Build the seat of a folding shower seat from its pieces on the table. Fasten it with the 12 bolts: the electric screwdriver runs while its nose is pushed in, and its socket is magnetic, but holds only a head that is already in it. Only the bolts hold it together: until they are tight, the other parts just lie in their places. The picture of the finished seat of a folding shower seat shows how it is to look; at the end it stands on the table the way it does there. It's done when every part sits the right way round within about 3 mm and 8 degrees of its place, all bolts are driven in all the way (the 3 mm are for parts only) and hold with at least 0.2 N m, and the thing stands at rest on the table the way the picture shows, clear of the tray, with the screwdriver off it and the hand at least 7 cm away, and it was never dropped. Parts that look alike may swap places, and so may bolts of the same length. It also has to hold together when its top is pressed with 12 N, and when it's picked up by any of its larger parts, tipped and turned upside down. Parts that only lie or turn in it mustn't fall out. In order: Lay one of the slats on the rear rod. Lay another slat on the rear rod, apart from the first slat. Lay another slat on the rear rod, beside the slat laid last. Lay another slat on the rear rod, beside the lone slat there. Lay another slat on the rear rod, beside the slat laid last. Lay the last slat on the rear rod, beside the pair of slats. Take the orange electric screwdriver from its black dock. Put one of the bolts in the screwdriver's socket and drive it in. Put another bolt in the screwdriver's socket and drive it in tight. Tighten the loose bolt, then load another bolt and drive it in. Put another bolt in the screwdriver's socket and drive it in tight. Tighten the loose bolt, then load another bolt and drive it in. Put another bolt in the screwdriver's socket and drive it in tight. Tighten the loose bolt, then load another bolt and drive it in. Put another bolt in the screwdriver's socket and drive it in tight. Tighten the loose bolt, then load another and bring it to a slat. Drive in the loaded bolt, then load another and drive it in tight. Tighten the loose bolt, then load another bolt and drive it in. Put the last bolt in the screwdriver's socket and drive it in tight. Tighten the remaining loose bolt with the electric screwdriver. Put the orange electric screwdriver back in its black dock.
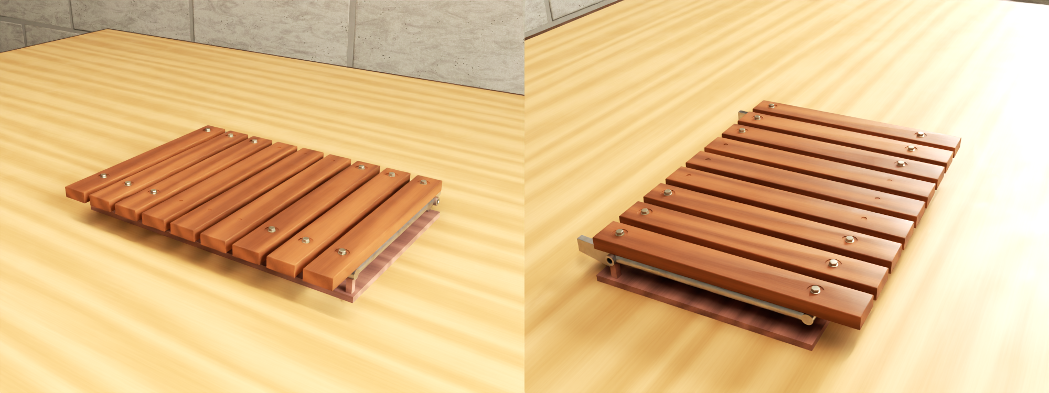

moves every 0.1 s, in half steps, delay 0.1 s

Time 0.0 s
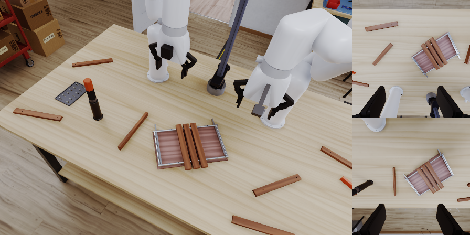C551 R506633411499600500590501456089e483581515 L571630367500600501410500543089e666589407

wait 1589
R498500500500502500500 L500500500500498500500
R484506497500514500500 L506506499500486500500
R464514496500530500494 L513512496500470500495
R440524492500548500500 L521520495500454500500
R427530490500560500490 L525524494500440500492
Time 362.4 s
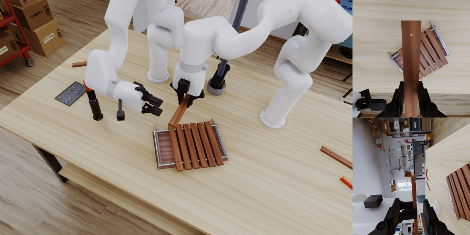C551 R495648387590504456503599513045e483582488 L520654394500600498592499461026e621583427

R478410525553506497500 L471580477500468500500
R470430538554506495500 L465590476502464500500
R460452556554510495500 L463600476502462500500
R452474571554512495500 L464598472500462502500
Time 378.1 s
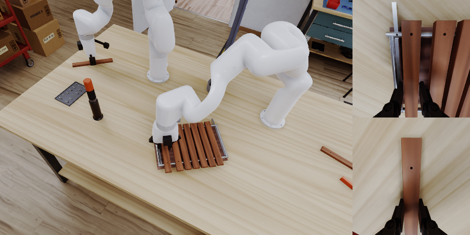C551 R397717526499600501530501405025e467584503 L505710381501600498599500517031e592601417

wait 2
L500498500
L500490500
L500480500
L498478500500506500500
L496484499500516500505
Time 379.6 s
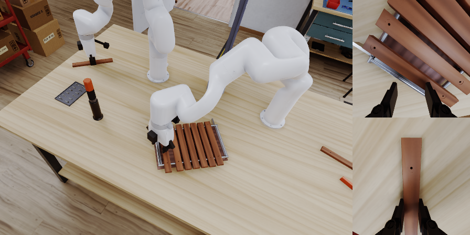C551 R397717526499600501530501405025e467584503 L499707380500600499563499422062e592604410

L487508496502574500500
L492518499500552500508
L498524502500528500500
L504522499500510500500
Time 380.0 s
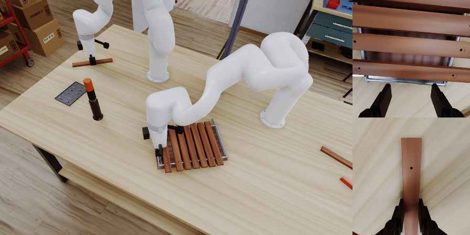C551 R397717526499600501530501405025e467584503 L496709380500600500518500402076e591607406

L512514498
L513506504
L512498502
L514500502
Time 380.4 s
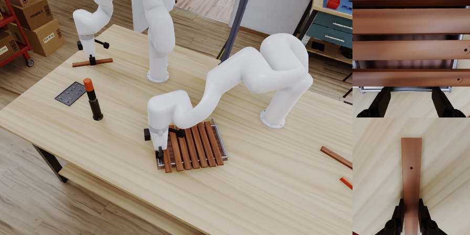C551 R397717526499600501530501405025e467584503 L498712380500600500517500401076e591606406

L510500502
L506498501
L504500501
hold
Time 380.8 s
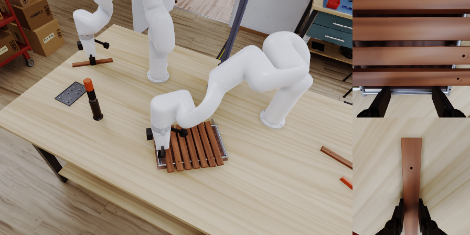C551 R397717526499600501530501405025e467584503 L500712380500600500517500401076e593605406

hold
hold
hold
hold
hold
hold
hold
hold
hold
hold
hold
hold
hold
hold
hold
hold
hold
hold
hold
hold
hold
hold
hold
hold
hold
hold
hold
hold
hold
hold
hold
hold
hold
hold
hold
hold
hold
hold
hold
hold
hold
hold
hold
hold
hold
hold
hold
hold
hold
hold
hold
hold
hold
hold
hold
hold
hold
hold
L502500500
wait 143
R500494500 L500498500
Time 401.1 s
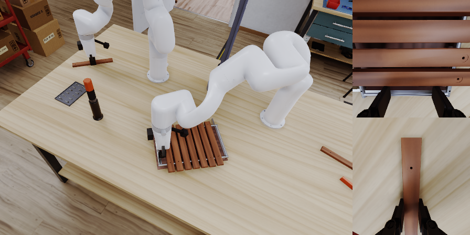C551 R397717526499600501530501405025e467584503 L501712380500600500517500401076e593605407

R498474498 L496486499
R498452498 L492468499
R501436496500498500500 L490446498
R509434493500490500500 L500438500500496500503
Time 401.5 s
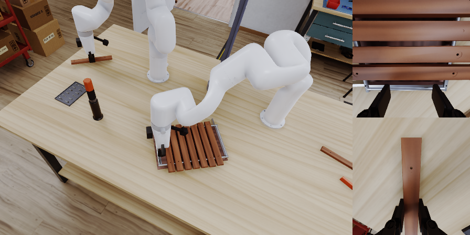C551 R397709525499600501531501405025e475582506 L500706380500600500517500401076e594603407

R526442480500476500500 L527450498500488500503
R544452465500460498500 L557470497500482500496
R563462452500444498500 L586486494500474500500
R574464445500434498500 L602492494500468500496
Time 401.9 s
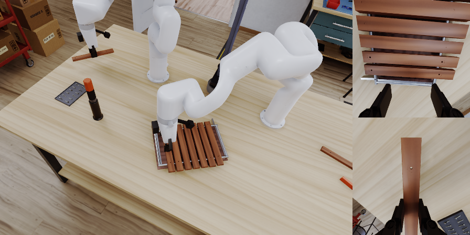C551 R403699520498600501550502413025e489580512 L507698380500600499526500404072e600597410

R582470443500430498500 L612498494500466498500
R581470440500428500500 L614502494500466498500
R579474440500430498500e602544555 L608498495500466500500
R581472436500430498500 L610498496502466500495
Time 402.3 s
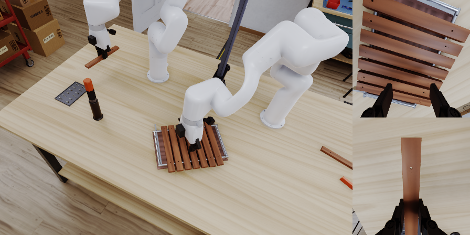C551 R422692506498600501589502454025e518587525 L533698379500600499552499415069e618585418

R581472436498428498500 L610498496502468500500
R579472438498430498500 L611498492500468500497
R581470438498428498500 L615500492500466498500
R579470438501428496500e529578582 L611500492500466498500
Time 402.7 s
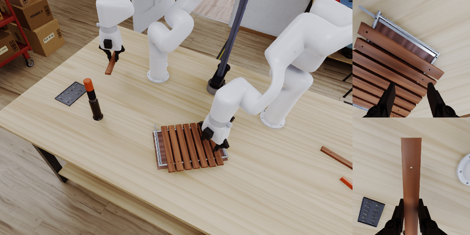C551 R439686494497600499600503504025e535603539 L557697378500600499571500430061e632580428

R577470438501428496500 L608502495500466498497
R579472436501428496500 L612500496500466500495
R579472436498428498500 L614502498502466500500
R579472436499428496500e437534575 L612500496500466500497
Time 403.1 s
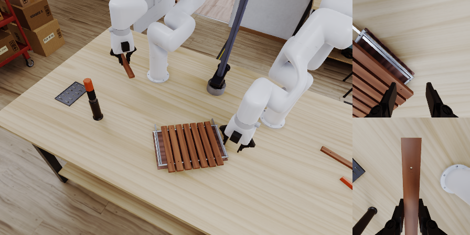C551 R456680481498600499585502553025e532617556 L580697378499600500586500450056e645580440

R574474431499428496500 L612502496500466498500
R569480424501428496500 L610500494500466498500
R560492417500428498500 L612500494500466498497
R552502415498428498500e397430485 L610498494500466498495
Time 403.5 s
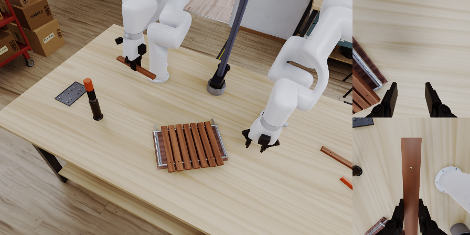C551 R470676466499600500547501588025e514613564 L604697377500600499596500473049e654583454

R543510410498428498500 L612498494500466498500
R536516405498428498500 L613496492500466498500
R533522400498428498500 L614496494500466498500
R529524399496428497500 L612496494500466498496
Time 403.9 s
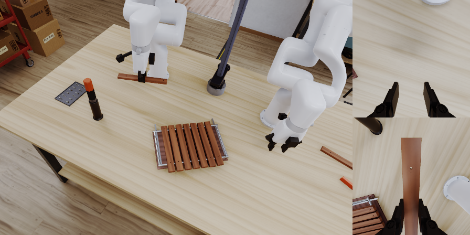C551 R477679450500600500504500600025e499599555 L624697377499600500600501494048e656588465

R527526397496428499500 L614498496500466498500e472514534
R525524399496430499500 L610498496500468498500
R527524395498428500500 L614496496500466498500
R527524397498430498500 L612496496501466496500
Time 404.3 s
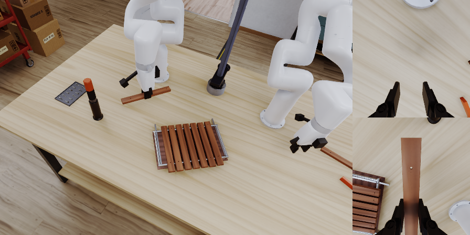C551 R484684427501600500447500585025e488582525 L651697376499600500598501522044e648591473

R527526399498430500500 L610500496501466496500
R527528397498428500500 L612500494500466498500
R525528399498430500500 L610500494500466498500
R525530397498430498500 L613500490501466496500
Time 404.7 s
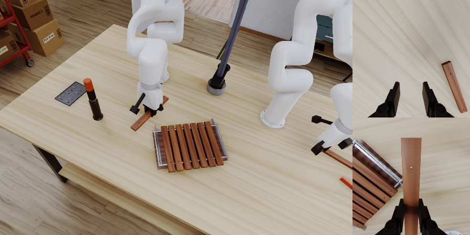C551 R489689409501600501415500553025e489580506 L670697376499600500591501542044e644588468

R525528397498430500500 L615498491501466496500
R525526399498430500500 L617496493500466498500
R525526407498436500500 L616494495500466498500
R521528422498446500500 L606498495500468498500
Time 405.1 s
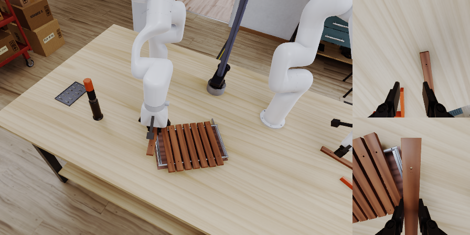C551 R495695386501600501400501500025e496584479 L697696375500600501575500566044e646581450

R512532451498466500500 L584504494498474498500
R506536475498482500500 L563516496500480500500
R501540494 L533528497500490500500
R502536500 L512534498
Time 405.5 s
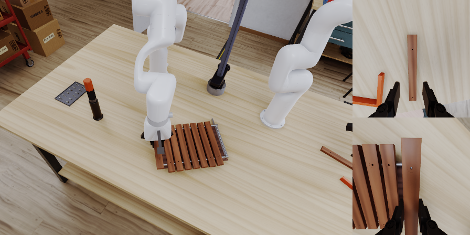C551 R497702380501600501401501483025e497588471 L711699375499600500565500576044e649580436

R502522502 L500524500
hold
hold
hold
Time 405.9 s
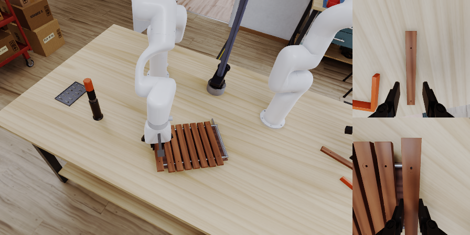C551 R497705380501600500401501484025e498589470 L711702375500600500565500576044e650580434

hold
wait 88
R500504500 L502510500
R502514498 L502526498
R502520498 L500542498
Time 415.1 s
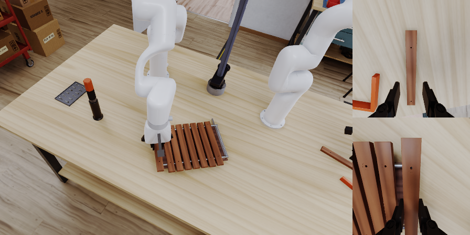C551 R497706380501600501401501484025e498589469 L711705374500600500565500576044e650580431

R500518498 L501548496
R498512498498500498500e507506493 L502544498
R500514500 L502536500
R500510500 L502526500
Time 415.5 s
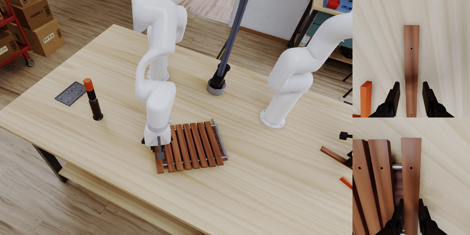C551 R497710380502600500401502483025e499591467 L711714374500600500565500576044e652582420

L500524500
R500504500500500500515 L500518500498500498460
R500504500500500500505 L500510500500500498460
L500502500500500500460
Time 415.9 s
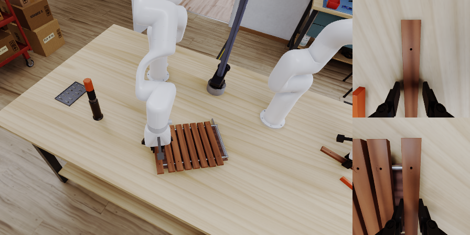C551 R497710379502600500401502484025e499591467 L711717374500600500565500576043e652583416

L500498498500500500461
R500500500
hold
L500500500
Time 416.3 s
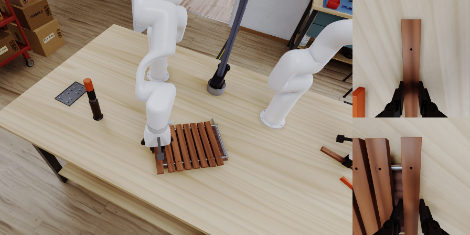C551 R497710379502600500401502484030e499591466 L711717374500600500565500576026e652583416

hold
hold
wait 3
R500492500
R500480502
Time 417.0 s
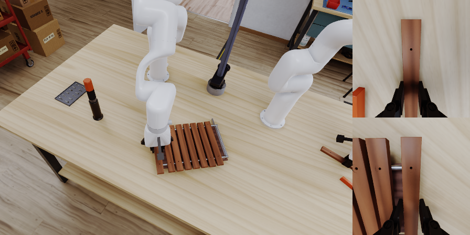C551 R497710380502600501401502484030e499591467 L711717374500600500565500576026e652583416

R498474500500496502500
R498480502500490500500
R496490501500470500504
R488496498500442500500
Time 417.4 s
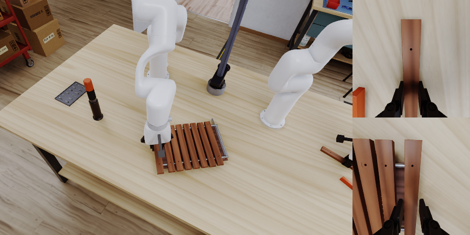C551 R496706380502600500404501473031e498589469 L711717374500600500565500576026e652583416

R486502498500420500510
R482502497500408500500
R482502497500408500511
R480502497500406500500
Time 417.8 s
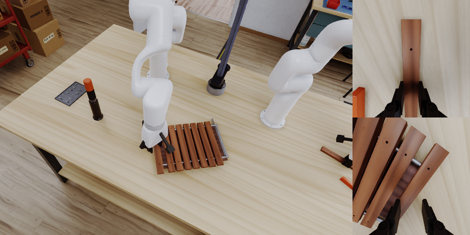C551 R493706379501600501437501422047e495589468 L711717374500600500565500576026e652583415

R480504499500406500514
R482504497498406500500
R484508497500418500515
R488514500500436500500
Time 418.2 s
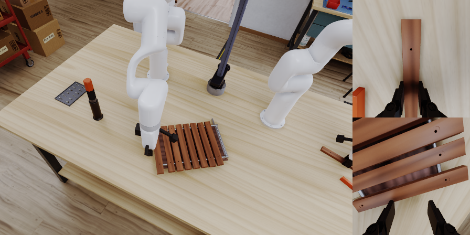C551 R489707379500600500491500400063e492590468 L711717374500600500565500576026e652583415

R494518499500458500509
R500522502500482500500
R508518501
R512508500
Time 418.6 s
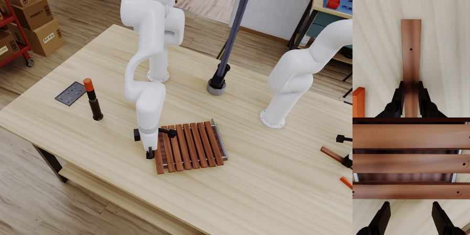C551 R489711379500600501517501401076e490591466 L711717374500600500565500576026e652583416

R514502500
R514502502
R512500502
R508500501
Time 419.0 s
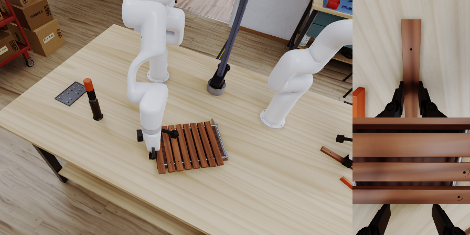C551 R491712379500600501517501401076e491591466 L711717374500600500565500576026e652583416

R504500503
R502500502
hold
hold
hold
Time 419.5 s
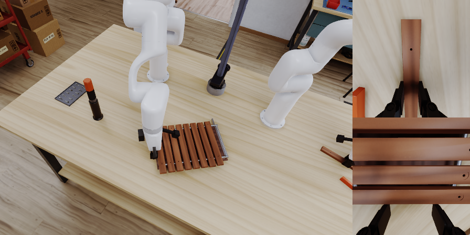C551 R492711379500600501517501401076e491591466 L711717374500600500565500576026e652583416

R500500500
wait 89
R500498500 L500496500
R496486499 L500476500
R490470498 L500454500500502500500
R488448498 L496440497500504500500
